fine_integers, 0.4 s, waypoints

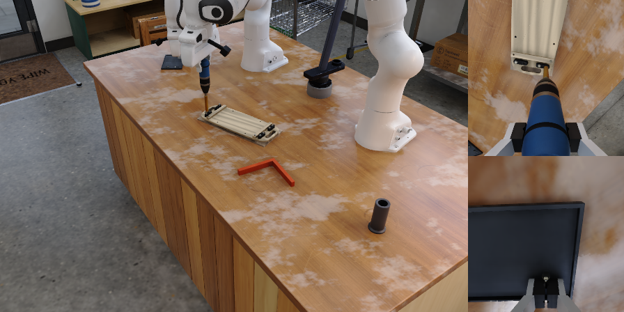R 311 -630 15, -1 1 -100, -59 -81 0, 2. L 482 -90 223, -2 4 -100, 87 50 0, 36. Camera 1173 1180 917, -43 -67 -60, -84 55 -2
31080,-63047,1519,-29804,9738,250,184,48199,-8983,22333,-15593,-26841,-393,3619

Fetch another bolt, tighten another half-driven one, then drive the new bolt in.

31052,-63066,1523,-29799,9736,250,0,48297,-8975,22007,-15603,-26845,-406,0
